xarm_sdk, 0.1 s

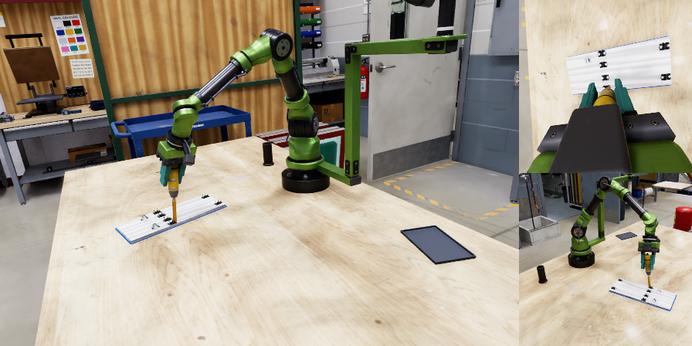R 467 25 136, 24 -37 -90, -95 -27 -14, 33. Camera 621 1013 473, -38 -86 -33, -90 43 -8
arm.set_servo_cartesian([467.1, 25.2, 135.9, -171.3, -24.9, -77.6])
arm.set_gripper_position(303)

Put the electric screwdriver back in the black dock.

arm.set_servo_cartesian([455.5, 22.0, 133.1, -165.9, -24.9, -80.1])
arm.set_gripper_position(1)
